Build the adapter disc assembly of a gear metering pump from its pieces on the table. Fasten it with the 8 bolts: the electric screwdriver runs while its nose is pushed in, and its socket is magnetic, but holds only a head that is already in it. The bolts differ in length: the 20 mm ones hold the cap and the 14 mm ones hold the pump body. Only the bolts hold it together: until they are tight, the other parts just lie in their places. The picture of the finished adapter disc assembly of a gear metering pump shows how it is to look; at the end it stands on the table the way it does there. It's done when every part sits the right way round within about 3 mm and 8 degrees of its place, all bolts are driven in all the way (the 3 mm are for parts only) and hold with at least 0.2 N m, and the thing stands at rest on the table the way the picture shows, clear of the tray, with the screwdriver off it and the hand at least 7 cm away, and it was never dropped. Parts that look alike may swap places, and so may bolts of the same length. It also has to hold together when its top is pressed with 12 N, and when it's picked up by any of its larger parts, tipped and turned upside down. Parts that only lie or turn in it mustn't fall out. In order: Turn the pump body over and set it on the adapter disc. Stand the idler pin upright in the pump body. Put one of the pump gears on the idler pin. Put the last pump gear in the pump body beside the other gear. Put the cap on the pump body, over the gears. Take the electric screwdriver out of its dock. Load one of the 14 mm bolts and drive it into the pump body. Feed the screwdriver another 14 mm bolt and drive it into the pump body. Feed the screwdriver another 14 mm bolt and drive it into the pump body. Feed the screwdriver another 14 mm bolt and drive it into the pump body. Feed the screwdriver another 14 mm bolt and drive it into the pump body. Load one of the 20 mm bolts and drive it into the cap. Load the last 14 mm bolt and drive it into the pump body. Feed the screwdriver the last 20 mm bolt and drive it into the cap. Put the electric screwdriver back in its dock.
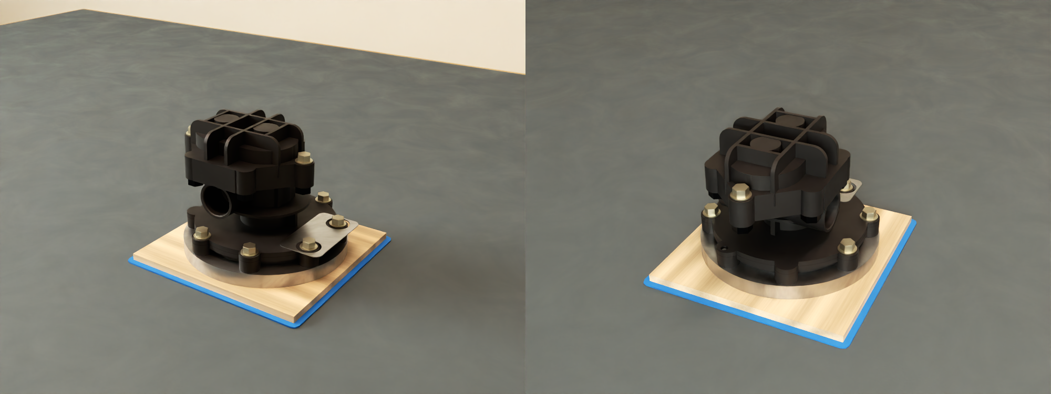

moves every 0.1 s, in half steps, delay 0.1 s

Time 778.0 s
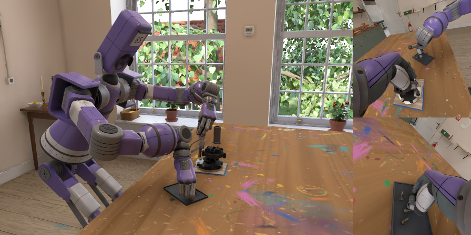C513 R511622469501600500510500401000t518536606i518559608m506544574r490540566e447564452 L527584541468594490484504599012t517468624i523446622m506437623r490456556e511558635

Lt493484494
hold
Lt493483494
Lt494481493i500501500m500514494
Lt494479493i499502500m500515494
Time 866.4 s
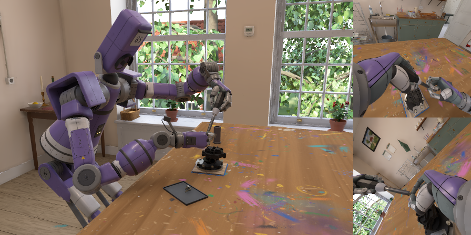C513 R535580525559510580581499441000t517540606i519554607m507545563r490544555e424605473 L545556540464579451412490547021t514471624i523434625m505437624r490457556e512552636

L483480475521502480500
L481480475520508477500
L485486480513518479500
L491492489502526480500
Ri501495497 L497496495495532482500m501514493
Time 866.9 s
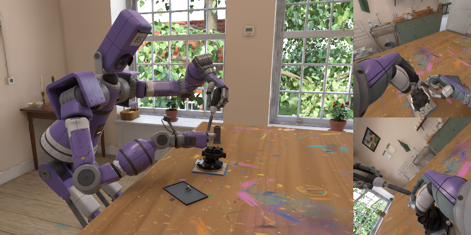C513 R535580525559510580581499441000t517540606i519554607m507545563r490544555e424605473 L542552535477591467416498554021t514471624i523434625m505437624r490457556e515546628

L498498499492534485500
Rt502505498 L499500497492534487500
L499500497492534487500
L499498497492536487500t505468486m500514494
L499498497490536484500e497510503
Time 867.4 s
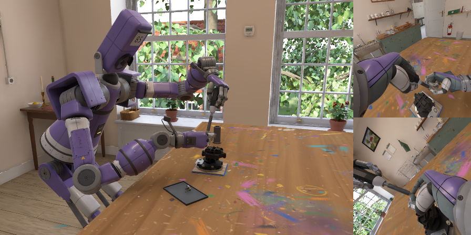C513 R535580525559510580581499441000t517539606i519554607m507545563r490544555e424605473 L542552535480593468438513577021t514471624i524434625m506437624r490457556e515549629

L499500497490536486500
L498500499492534487500
L499500497494534487500
L499498497492536487500
L499498497492536487500
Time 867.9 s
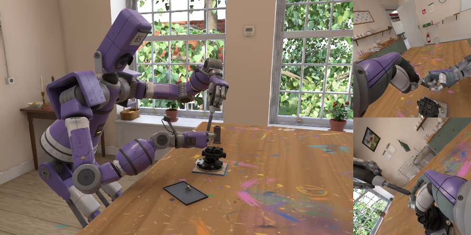C513 R535580525559510580581499441000t517539606i519554607m507545563r490544555e424605473 L542551534482593468469526591021t515471624i524434625m507437624r490457556e515552628

Ri501495498 L499500497494536487500t505468487
L497500497494536487500
L497500497494536487500
L499500497494536487500m499513494
Rt502506497 L499500497494536487500
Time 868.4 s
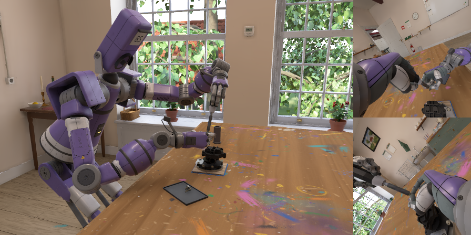C513 R535580525559510580581499441000t517539606i519554607m507545563r490544555e424605473 L541551534483593467504534594021t515471624i524434625m507437624r490457556e516554622

L497498497497524491500
L496498494505496497500
L494498494514474502500t505467486m500514494
L494498494515468505500
L494498492513466504500e499482521
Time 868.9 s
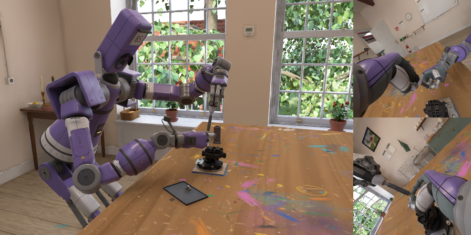C513 R535580525559510580581499441000t517539606i519554607m507545563r490544555e424605473 L541551532486595471508530595021t515471624i523434625m506437624r490457556e517553619

L496498494513464504500
L495496496509472505500
L498494499503484503500
Rt502505498 L500496500502496501500
L500496500
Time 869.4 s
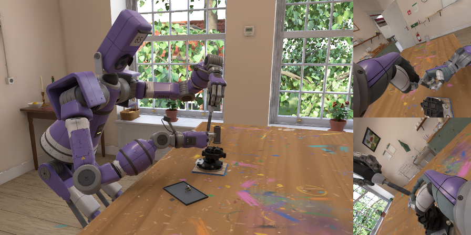C513 R535580525559510580581499441000t517540606i519554608m507545563r490544555e424605473 L540550532489596476484522596021t515471624i524434625m507437624r490457556e517549622

L500496500t505468486
hold
hold
hold
hold
hold
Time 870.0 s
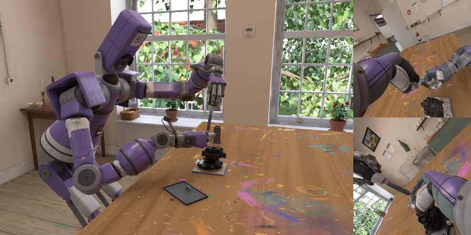C513 R535580525559510580581499441000t518540606i519554608m507545563r490544555e424605473 L540549532489597477485522596021t516471624i524434625m507437624r490457556e517548622

L499496502
R499500504 L501492504499498502500
R496500507 L504486508498492506500
L507488511497484510500
L508496515496478513500m499513494
L510504516495474515500
